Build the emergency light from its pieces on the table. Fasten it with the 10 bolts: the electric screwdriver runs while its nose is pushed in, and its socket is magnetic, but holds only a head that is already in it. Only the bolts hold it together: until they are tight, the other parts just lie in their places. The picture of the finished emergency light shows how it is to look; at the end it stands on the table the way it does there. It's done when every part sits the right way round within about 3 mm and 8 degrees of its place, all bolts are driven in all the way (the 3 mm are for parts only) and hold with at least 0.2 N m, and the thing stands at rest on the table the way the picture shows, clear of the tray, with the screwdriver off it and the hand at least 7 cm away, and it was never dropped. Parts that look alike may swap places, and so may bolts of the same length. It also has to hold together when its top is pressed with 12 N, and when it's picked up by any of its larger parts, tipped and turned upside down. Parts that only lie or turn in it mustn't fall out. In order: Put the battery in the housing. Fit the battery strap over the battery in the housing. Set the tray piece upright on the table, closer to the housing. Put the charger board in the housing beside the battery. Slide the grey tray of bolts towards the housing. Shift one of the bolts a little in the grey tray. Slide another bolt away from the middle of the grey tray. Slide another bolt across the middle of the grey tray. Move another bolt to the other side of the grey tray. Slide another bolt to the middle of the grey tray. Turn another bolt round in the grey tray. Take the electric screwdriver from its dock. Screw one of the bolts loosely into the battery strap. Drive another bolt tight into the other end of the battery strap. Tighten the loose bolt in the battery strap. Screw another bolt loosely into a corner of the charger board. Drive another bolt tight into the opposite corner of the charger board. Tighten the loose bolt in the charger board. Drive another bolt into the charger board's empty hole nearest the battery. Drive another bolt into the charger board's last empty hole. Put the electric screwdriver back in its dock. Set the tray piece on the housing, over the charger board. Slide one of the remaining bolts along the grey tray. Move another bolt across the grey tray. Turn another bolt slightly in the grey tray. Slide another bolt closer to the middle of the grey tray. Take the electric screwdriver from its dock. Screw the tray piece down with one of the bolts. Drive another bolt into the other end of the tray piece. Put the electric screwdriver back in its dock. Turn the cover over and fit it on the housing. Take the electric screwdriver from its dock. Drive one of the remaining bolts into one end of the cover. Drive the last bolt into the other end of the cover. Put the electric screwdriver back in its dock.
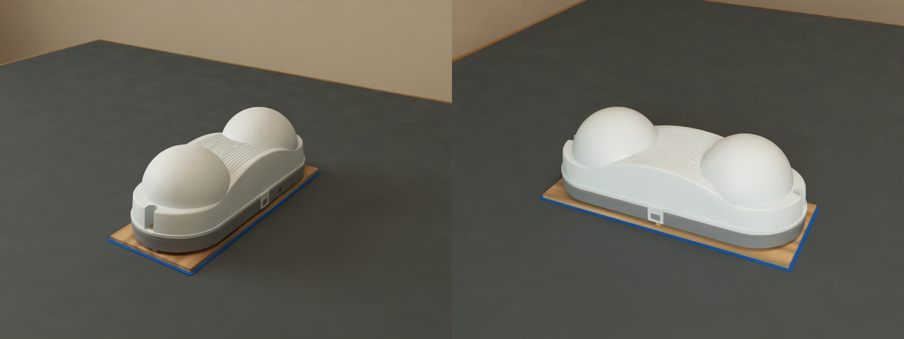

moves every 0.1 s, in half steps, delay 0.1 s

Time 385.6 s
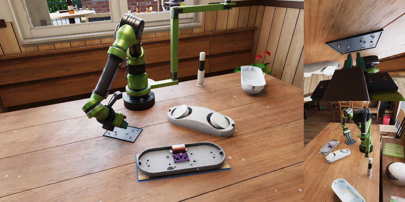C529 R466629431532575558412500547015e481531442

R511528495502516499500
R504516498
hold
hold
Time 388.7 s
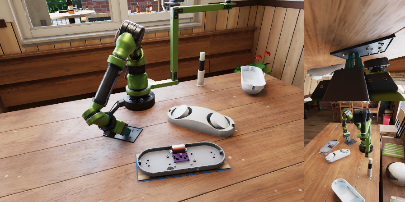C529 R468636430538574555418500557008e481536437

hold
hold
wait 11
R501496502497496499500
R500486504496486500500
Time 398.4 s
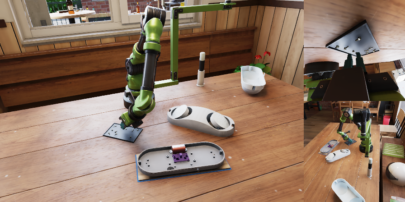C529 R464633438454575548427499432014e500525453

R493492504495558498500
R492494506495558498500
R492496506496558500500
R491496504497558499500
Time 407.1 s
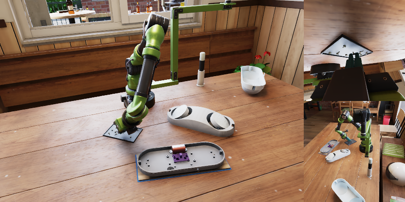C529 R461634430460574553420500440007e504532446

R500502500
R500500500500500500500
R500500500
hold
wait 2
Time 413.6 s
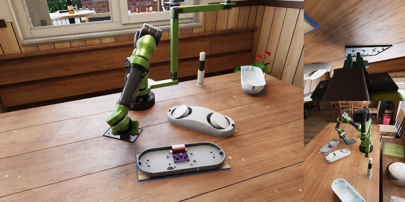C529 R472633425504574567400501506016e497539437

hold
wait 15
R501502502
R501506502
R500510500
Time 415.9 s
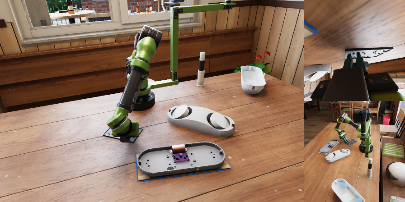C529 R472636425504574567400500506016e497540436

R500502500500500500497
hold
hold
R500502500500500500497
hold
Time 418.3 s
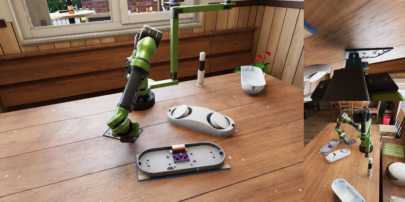C529 R472635425503574567400500505007e497540437

R487488518497460499500
R485496523496450500500
R485498523498446501500
R484498521501446502500
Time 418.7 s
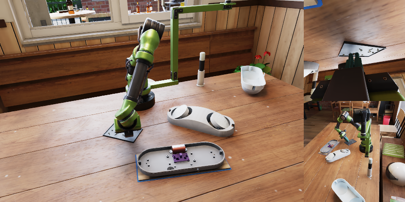C529 R469633429486576563403501477007e500534443

R484500521504448503500
R487506518504456503500
R490512512504474503500
R495512507503488501500
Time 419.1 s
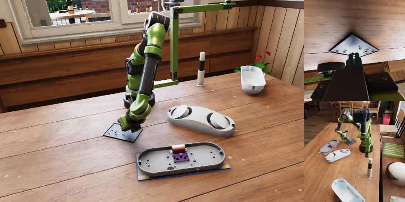C529 R465633433462575554418500442007e504530449

hold
R501502502
hold
hold
hold
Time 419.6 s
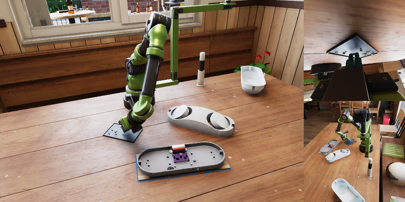C529 R465635434459574553421500438007e505531449

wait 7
R499502498
R499506498500500500506
R499506498
hold
hold
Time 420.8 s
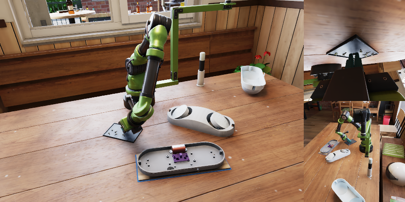C529 R465636434459574553421500438007e506532448

hold
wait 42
R500498500498502501500
R503486501489508501500e501482520
R505474502478518500500
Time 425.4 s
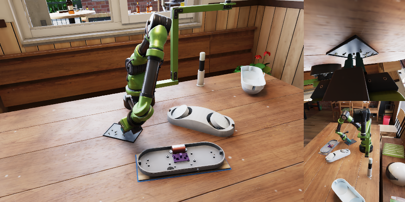C529 R465636434459574553421500439013e505532448

R510476502466528499500
R514486502459536498500
R517494503456540497500
R517498503457542495500
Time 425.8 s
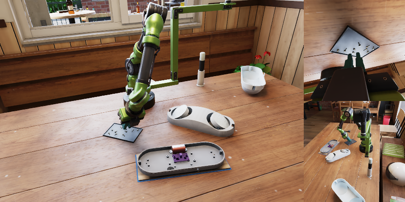C529 R466631434467584543412489453013e502522458

R519502502460544491500
R519504502462546487500
R516508501466546486500
R514512502468546485500
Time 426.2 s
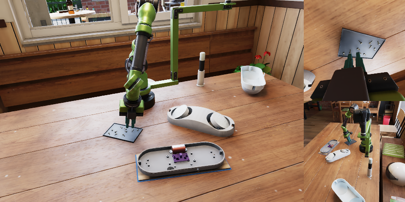C529 R471631435485597520401486494013e495515469

R510518502472540485500
R504522500479530486500
R502514499489516492500
R500504500
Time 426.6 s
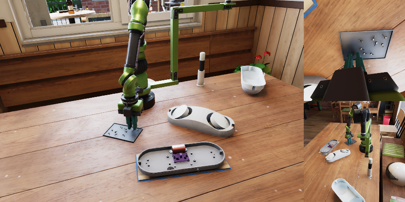C529 R473635435499600502403499526013e489512472

hold
hold
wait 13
R500502500
R500506500
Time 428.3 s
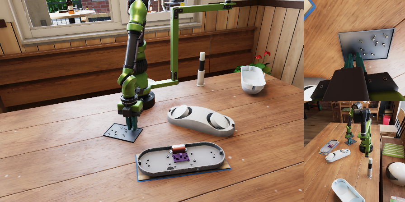C529 R473636435500600500404500527013e489512472

R500508500
R500510500
R502510499
hold
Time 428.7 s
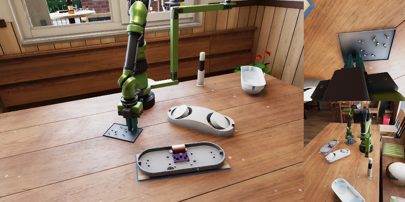C529 R473638435500600500404500527013e489513470

R500500500
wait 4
R500500500500500500497
hold
hold
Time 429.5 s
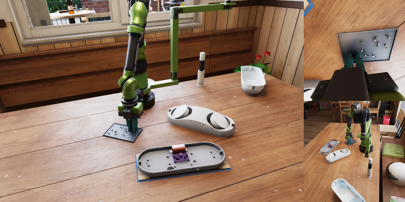C529 R473638435500600500404500527013e489513470

R500500500500500500508
R500500500500500500497
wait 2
R500500500500500500497
hold
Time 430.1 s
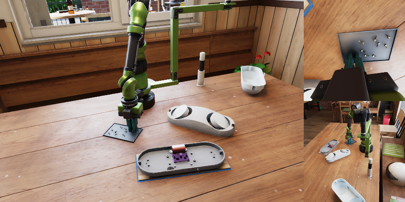C529 R473638435500600500404500527008e489513470

hold
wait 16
R500498500500504500500
R500488500500518500500
R501482497500532500500
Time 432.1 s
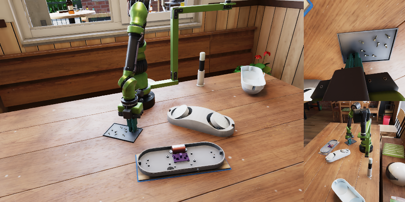C529 R473638435500600500404500528007e489513470

R501488497500546500500
R498496496500556500500e518504500
R500498496500560500500
R502498495500558500500
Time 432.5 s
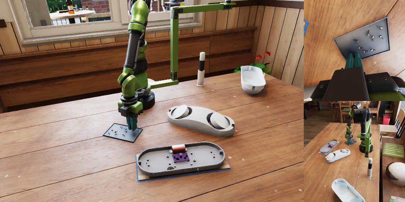C529 R473635434500600500419500558007e491513472

R500498496499558498500
R500498496499558498500
R499500494500558500500
R499500494500558500500
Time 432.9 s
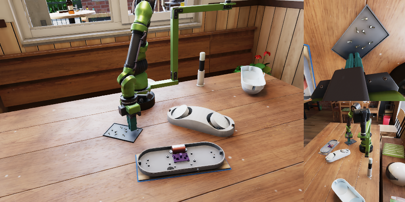C529 R473635433501600500452501588007e495513472

R500500496500558500500e529510495
R500500496500558500500
R499500494500558500500
R497500495500558500500
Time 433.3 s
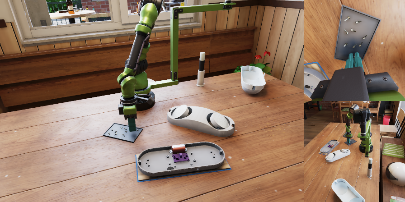C529 R473635432501600499490501599007e501516471

R500500496499560498500
R500502496499560498500
R499504494500558500500
R499506494500552500500
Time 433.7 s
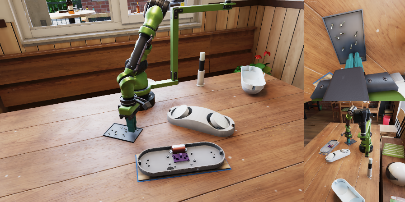C529 R473635431501600499541501591007e507519469

R498510496500540500500
R499510498500524500500
R500506500500510500500
hold
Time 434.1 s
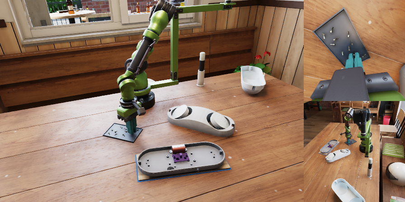C529 R473637430501600499566500575007e511522466

hold
hold
R500500500500500500500
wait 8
R500502500
R500506500
R499506503500500500505
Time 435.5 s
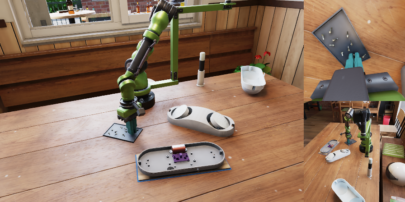C529 R473637430501600499568500574007e512522466

hold
hold
hold
hold
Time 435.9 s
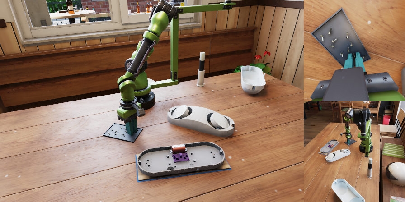C529 R473638430501600499568500574012e511523465

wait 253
R502492499
R507470501500498500500
R520450504502490499540
R546446508503476496540e503476570
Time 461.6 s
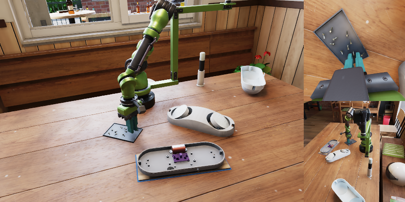C529 R474633430501600499566500575012e511521469

R565452510504462496540e489472572
R568464511505450493540e450464556
R563474511507444492530e423462534
R559480511506440490500e423470516
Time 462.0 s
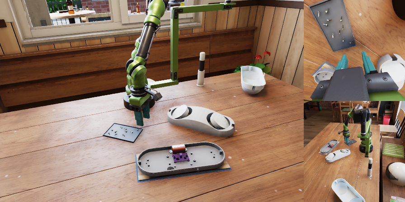C529 R487624433505600503540495592053e507514483

R556484510504440489500e436480507
R554486509504442489500e458490501
R555486511504442489500
R554486514504442489500
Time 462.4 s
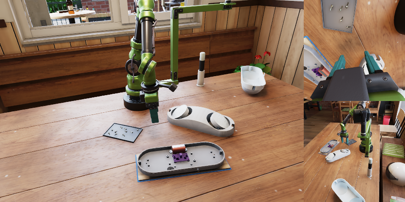C529 R500620435509599510495491599062e493510485

R555486515504442489500
R554486518503442487500
R554484520502442486500
R554486523504442485500
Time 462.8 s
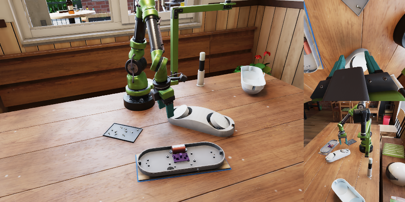C529 R512617439512598516451491587062e492509486

R552486523505442487500
R548486525502444486500
R547486528502444486500
R548486530502442486500
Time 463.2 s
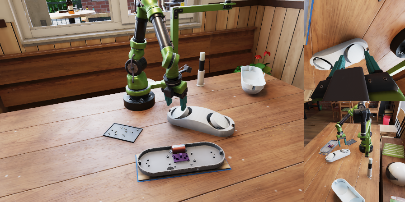C529 R523614444513596524418497557062e493509486

R548488530501442484500
R546488533502444481500
R546486533502444481500
R545486536503444483500
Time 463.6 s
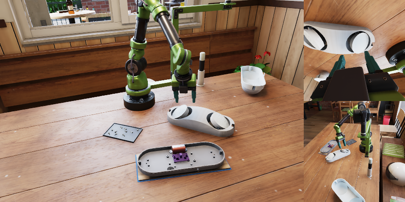C529 R533611451513594531402509516062e494510487

R543488537503444483500
R541488538502444481500
R541486538501444479500
R538486541501444479500
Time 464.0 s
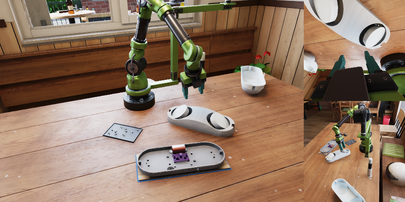C529 R543608459511592537406522473062e496510487

R537486542501444479500
R537486542501444479500
R535488543503444479500e504502496
R533488544503444479500
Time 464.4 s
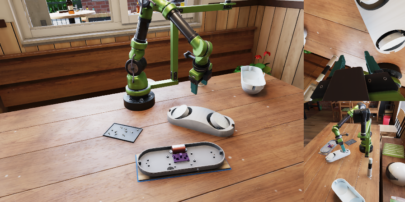C529 R551605469508590542431536437062e497510488

R531486545503446479500
R530486547503446479500
R527486549504446476500
R527486549504446476500
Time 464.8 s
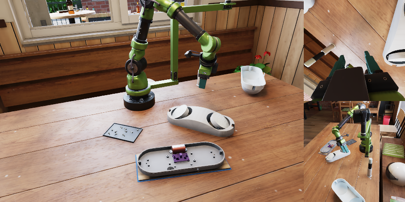C529 R558602479504588547469546416062e499511487

R526486552504446476500
R526486552504446476500
R523488551504446476500
R520488550504446476500
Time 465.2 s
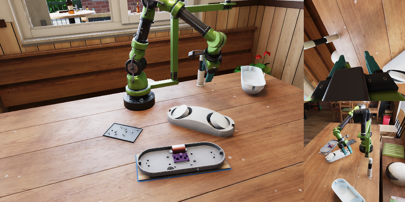C529 R564599491500587550515550414062e501511488

R520486550505446475500
R520484553507446474500
R518486554505448475500
R516486555505448475500
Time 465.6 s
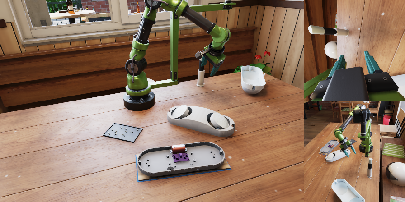C529 R568596502495585553557546432062e503512489

R511486555507448474500
R511484553506448472500
R509484554506448472500
R507484555509448473500e506504490
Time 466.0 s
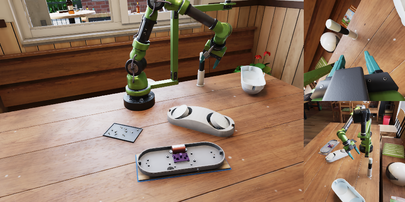C529 R570593514491584554587533463062e505513490

R503484556509448473500
R503482556509448473500
R500486549506456477500
R500492527505478487500
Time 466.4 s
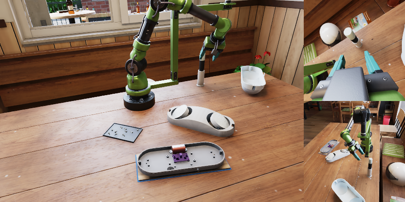C529 R571589527486583554599515503062e507513489

hold
hold
hold
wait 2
R501500511501494497500
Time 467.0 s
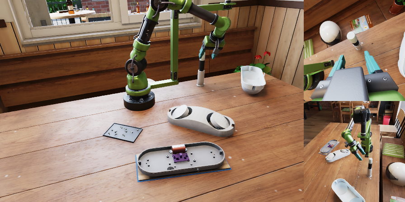C529 R571588529486582555599511509062e507513489

R500498545504476489500
R496504573506466481500e519508497
R493522575505474484500
R493538562503486492500e525512496
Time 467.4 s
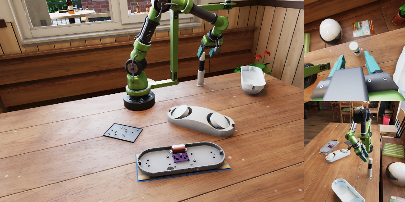C529 R571589540484582555597502526062e509514489

R490544547
R492544533
R493538526e520512490
R495528518
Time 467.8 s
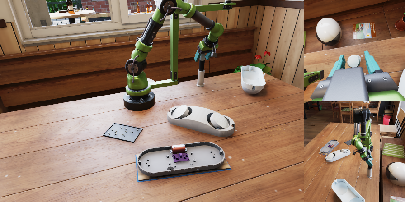C529 R569599549483582554595500530062e514517489

R497514508
hold
hold
hold
hold
